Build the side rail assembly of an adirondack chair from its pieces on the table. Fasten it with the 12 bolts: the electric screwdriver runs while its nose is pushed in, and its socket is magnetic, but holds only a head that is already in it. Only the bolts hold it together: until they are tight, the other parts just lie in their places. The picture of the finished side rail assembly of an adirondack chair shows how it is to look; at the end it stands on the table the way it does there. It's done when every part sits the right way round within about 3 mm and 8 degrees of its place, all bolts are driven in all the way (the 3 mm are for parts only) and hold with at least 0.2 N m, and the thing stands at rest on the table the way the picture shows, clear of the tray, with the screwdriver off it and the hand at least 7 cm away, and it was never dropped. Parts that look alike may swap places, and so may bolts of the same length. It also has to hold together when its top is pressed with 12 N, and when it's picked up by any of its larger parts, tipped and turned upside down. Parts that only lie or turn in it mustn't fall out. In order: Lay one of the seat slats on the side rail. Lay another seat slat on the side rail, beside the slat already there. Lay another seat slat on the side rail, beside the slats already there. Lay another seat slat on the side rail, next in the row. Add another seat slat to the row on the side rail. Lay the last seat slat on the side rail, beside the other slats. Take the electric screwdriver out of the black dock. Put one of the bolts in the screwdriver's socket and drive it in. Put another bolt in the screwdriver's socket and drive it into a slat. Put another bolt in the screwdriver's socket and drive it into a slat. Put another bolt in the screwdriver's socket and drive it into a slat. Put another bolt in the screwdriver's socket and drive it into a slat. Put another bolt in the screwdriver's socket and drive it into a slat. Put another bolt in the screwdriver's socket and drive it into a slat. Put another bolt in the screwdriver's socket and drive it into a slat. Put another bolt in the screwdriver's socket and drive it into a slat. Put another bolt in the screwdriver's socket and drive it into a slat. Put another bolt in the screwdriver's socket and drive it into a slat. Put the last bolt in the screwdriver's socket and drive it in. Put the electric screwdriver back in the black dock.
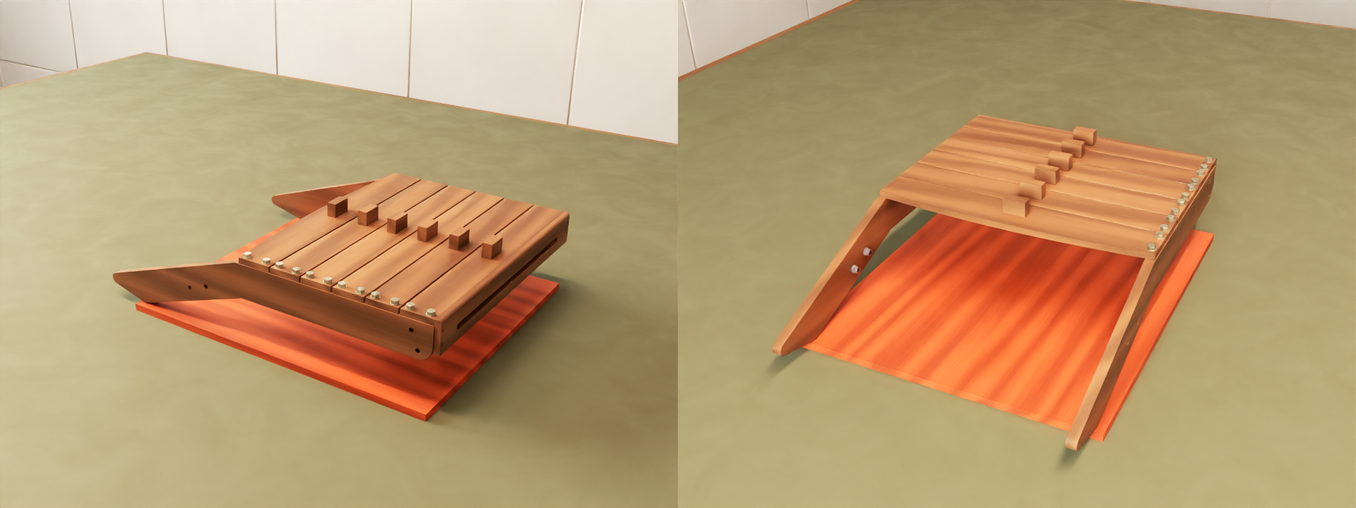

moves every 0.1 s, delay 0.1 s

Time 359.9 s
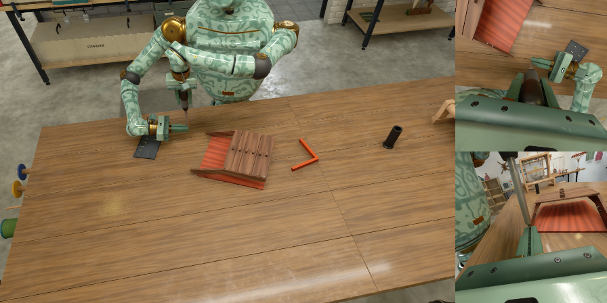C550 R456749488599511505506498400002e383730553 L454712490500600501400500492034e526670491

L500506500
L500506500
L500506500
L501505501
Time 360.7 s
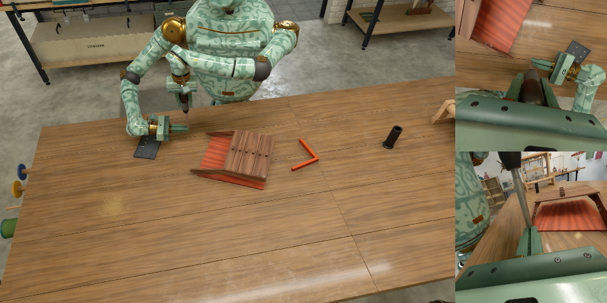C550 R456749488599512505505498400003e383730554 L454715490500600501400500492034e526672491

hold
hold
hold
hold
hold
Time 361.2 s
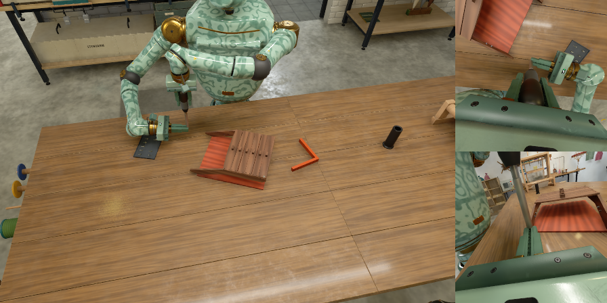C550 R456749488599511505506498400002e383730553 L454714490500600501400500492034e526671491

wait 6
R500500501500500500511
hold
hold
R500499500
L503496500
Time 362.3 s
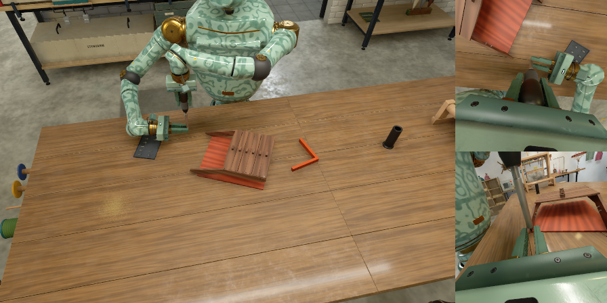C550 R456749488599511505506498400013e383730554 L454714490500600501400500492034e526672491

L510488499
R500499499 L518484493500502500500
R497496496500501502500 L527487482500505500500
R501491491501502504500 L532491474500507500500
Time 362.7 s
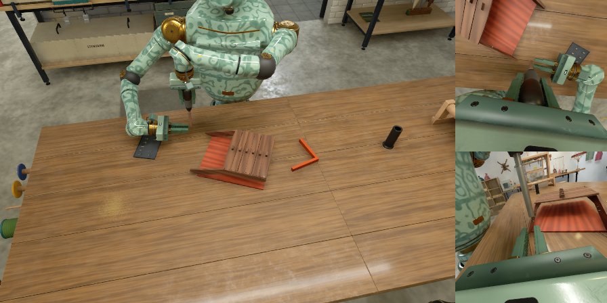C550 R456748487599511505505498400013e383730553 L460710487500600501400500495034e530669489

R517486484502504507500e504500490 L534493470501508500500
R531484480503505509500 L534493469500508500500
R535482478503506511500 L536494470500508500500
R536482478502507511500 L537495470500508500500
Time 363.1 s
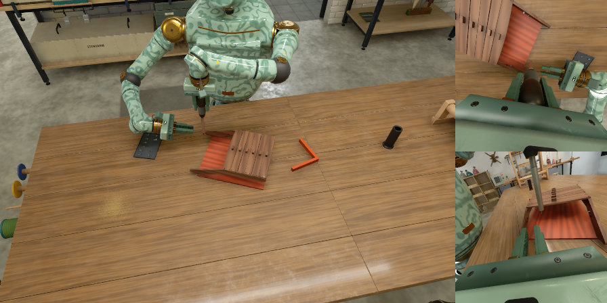C550 R464743480597523500500502400013e385730549 L475707474500600501400500507034e543670485

R537482477502508510500 L537496469500508499500
R538484475502509510500 L537497470499508499500e524509497
R539489474502509510500 L538498470499507500500
R539494474502509510497 L538499470500507500500
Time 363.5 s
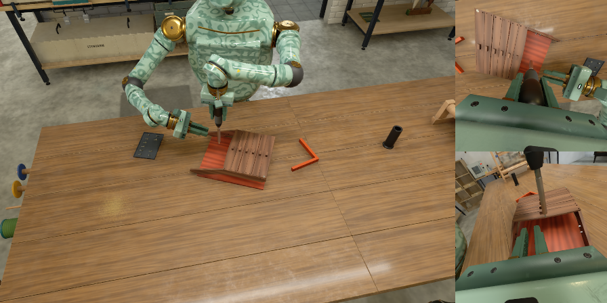C550 R481736469592538490487504401013e390728536 L491706460500600501402500519034e555673483

R539497474502509510496 L538499471500508500500e522501500
R538500475501510509500 L537500472500508500500e522497501
R539504475501510509500 L537499472500507500500
R540505474501510508497e538495474 L538499471500508500500
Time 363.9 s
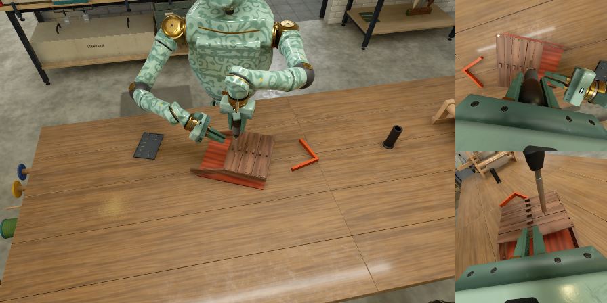C550 R495735458585549481475505403009e401725522 L506706448500600501404499529034e564674483

R541505473500511508500 L538498471499508500500e512499502
R541505474500511508497 L537498472499507500500
R541504475500511508500 L534499474499507500500
R538505476499511507500 L527504479499506499500
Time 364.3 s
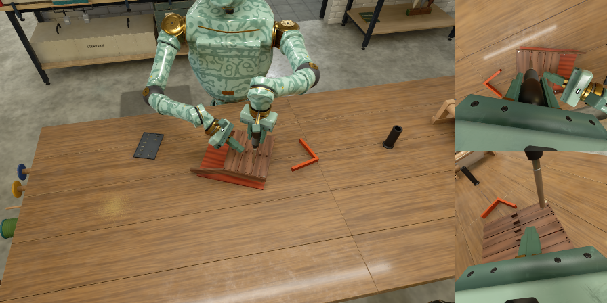C550 R515738445574560468459502409000e418721511 L525706434499600501409499541034e569675483

R533507479499510506500 L515511489499503499500
R525510484499508505500 L505513497
R514515491
R505516497 L499500501
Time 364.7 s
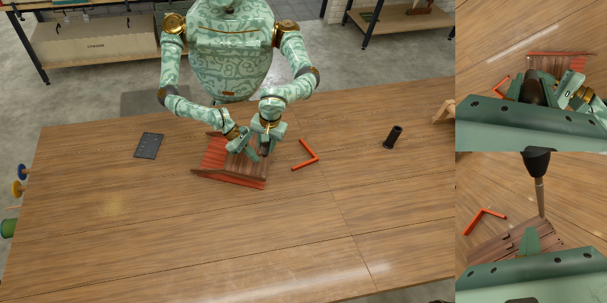C550 R528742436564565459448498415000e436717505 L532711429500600501411500545034e570679483

hold
R500502501
hold
hold
hold
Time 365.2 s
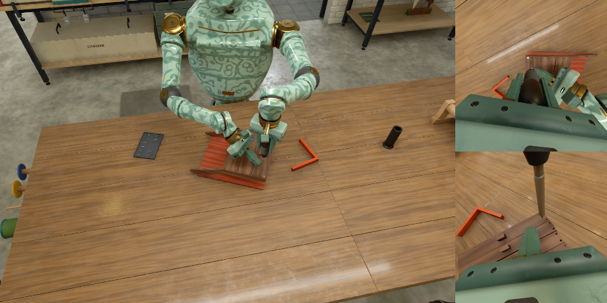C550 R529746436564565459448497415000e438719505 L531711429500600501411500545034e570679483

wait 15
R499500501 L499500500
R498502502500501500500 L496502497
R498503502 L495504496
R499502501 L496504498
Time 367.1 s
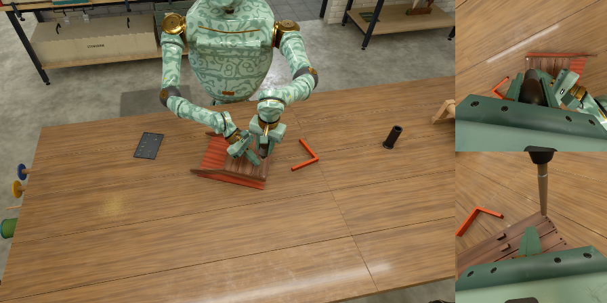C550 R529746436563565459447497415000e438719506 L531712428500600501411500545034e569679483

R500501501 L499502499
L500501500
R500500500 L500500500
R500500500 L500500499
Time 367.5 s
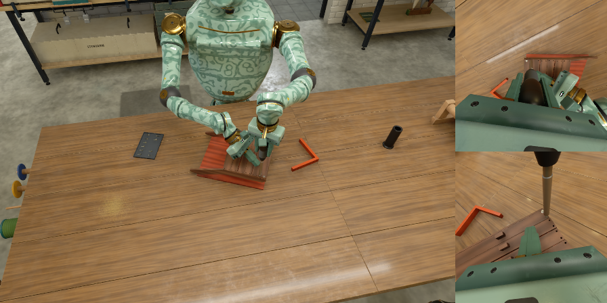C550 R528747436563565458447497415000e437720506 L530714427500600501411500545034e567680483

hold
hold
L501498502
L500499502
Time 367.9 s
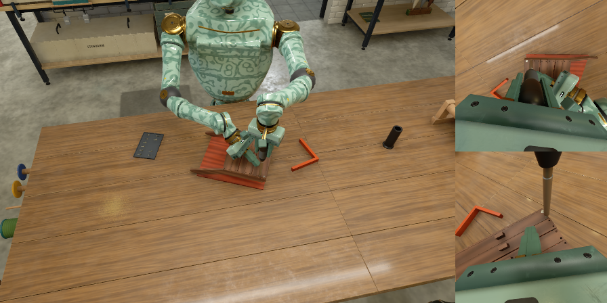C550 R528747436563565458447497415000e438720506 L530714427500600501411500545034e566680483

L500499502
L499499502
L498499500
hold
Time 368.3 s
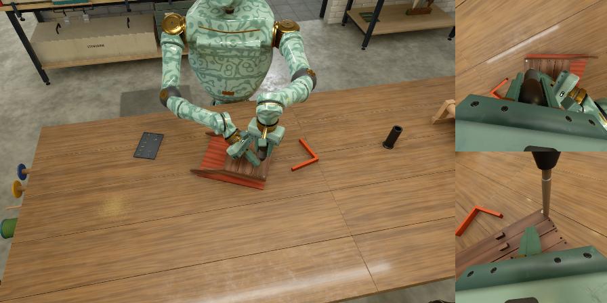C550 R528747436563565458447497415000e438720506 L530714427501600500411500545034e568681483

L499498499
L501498499500501501500
hold
L500499502
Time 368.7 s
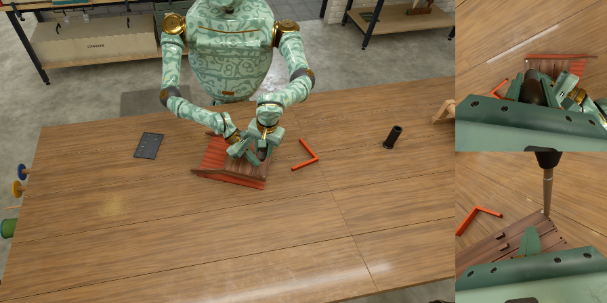C550 R528747436563565458447497415000e438720506 L530714427500600501411500546034e566680483

hold
L500499501
L500499501
hold
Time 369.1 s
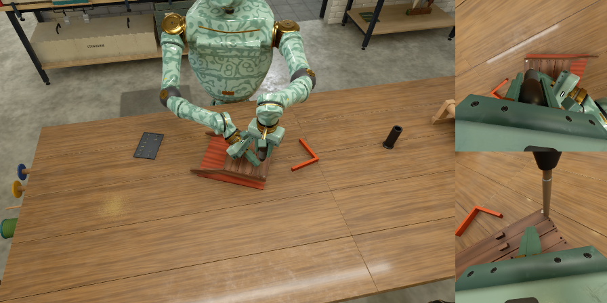C550 R528747436563565458447497415000e438720506 L530715427500600501411500546034e567681483

hold
hold
L500500500
L500501500
L500501500
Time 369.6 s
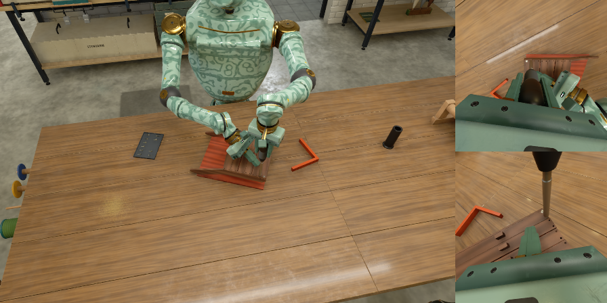C550 R528747436563565458447497415000e438720506 L530715427500600501411500546034e567681483

L500501500
hold
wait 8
L500500501
L500501502
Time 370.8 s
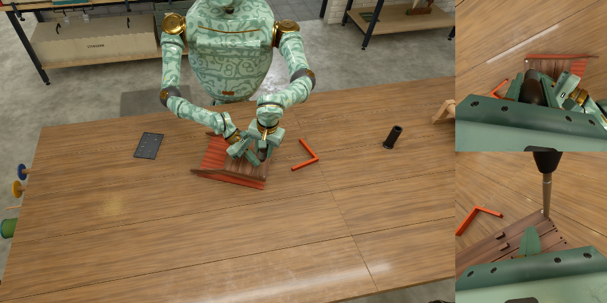C550 R528747436563565458447497415000e438720506 L530715427500600501411500546034e567681483

hold
L499500501
L498500499
L499501499
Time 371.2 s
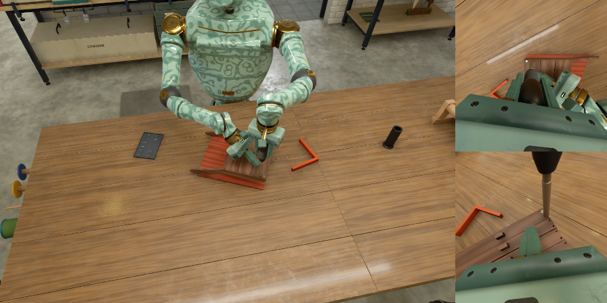C550 R528747436563565458447497415000e438720506 L530715427501600500411500546034e568681483

L500501499
L501501499
L501501500
L501501502
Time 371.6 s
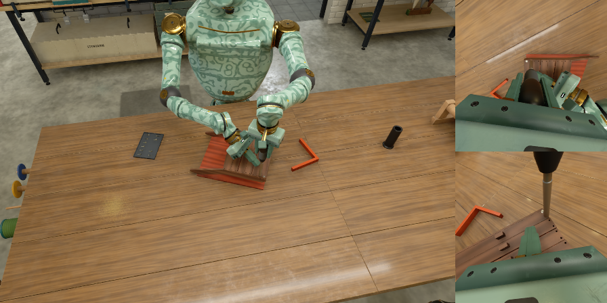C550 R528747436563565458447497415000e438720506 L530715427500600501411500546034e566681483

hold
L500501502
L500501501
L499501500
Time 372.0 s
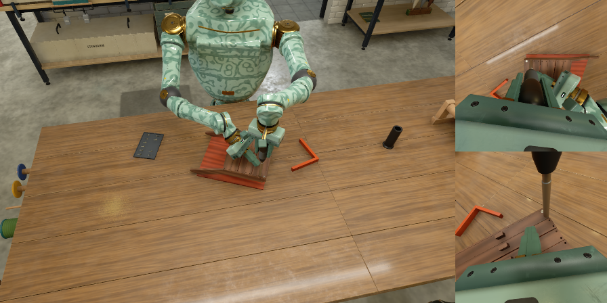C550 R528747436563565458447497415000e438720506 L530715427500600500411500546034e568682483

hold
hold
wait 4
L500500501
hold
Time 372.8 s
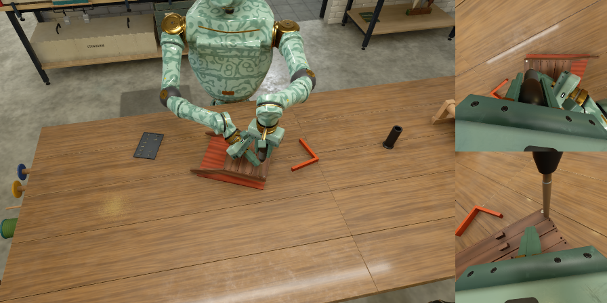C550 R528747436563565458447497415000e438720506 L530715427501600500411500546034e567681483

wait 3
L499500501
hold
L499501500
L499501499
L500501499
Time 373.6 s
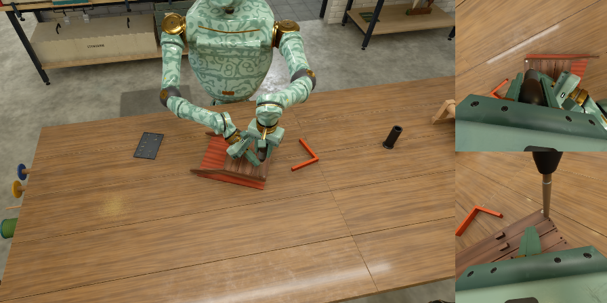C550 R528747436563565458447497415000e438720506 L530715427501600500411500546034e567681483

L501500499
L502500500
L501501501
L500501502
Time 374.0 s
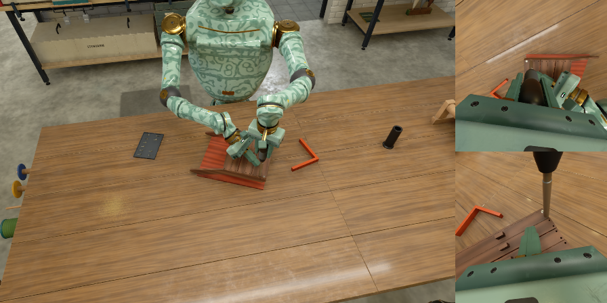C550 R528747436563565458447497415000e438720506 L530715427500600501411500546034e567681483

L499500502
hold
L498500500
hold
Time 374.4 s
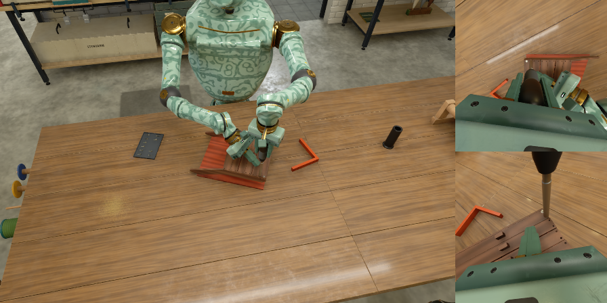C550 R528747436563565458447497415000e438720506 L530715427500600500411500546034e568682483

L499500499
hold
L501500500
L501500501
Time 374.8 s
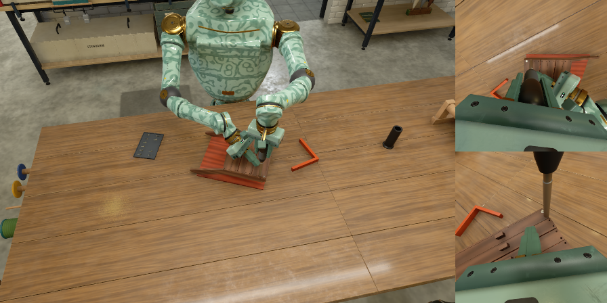C550 R528747436563565458447497415000e438720506 L530715427501600501411500546034e566681483

hold
hold
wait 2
L500502500
L500505500
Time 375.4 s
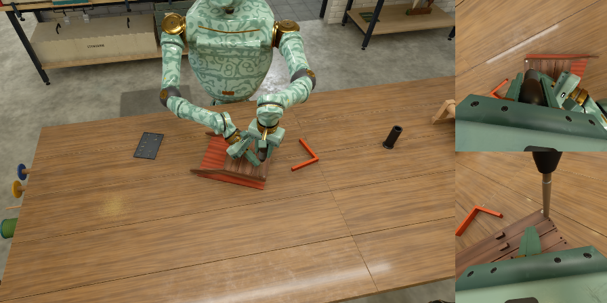C550 R528747436563565458447497415000e438720506 L530715427500600501411500546034e567681483

L500508500
L500509500
L500508500
hold
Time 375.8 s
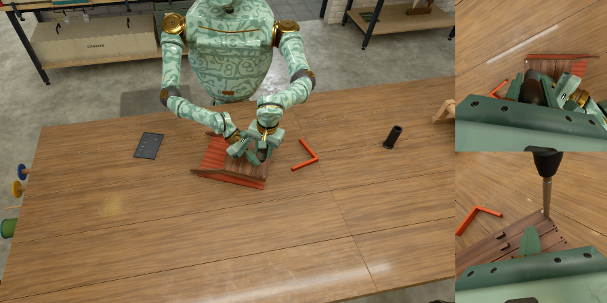C550 R528747436563565458447497415000e438720506 L530716427500600500411500546034e567682483

L500507500
L500506500
hold
hold
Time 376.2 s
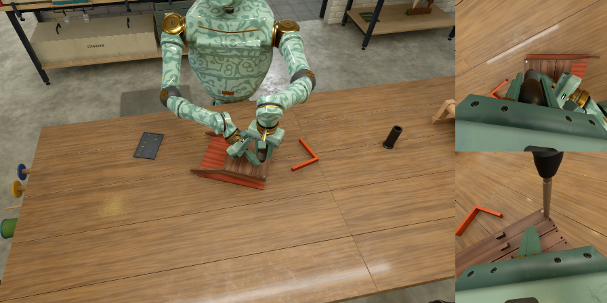C550 R528747436563565458447497415000e438720506 L530717427500600501411500546034e567682483

hold
hold
L500506500
hold
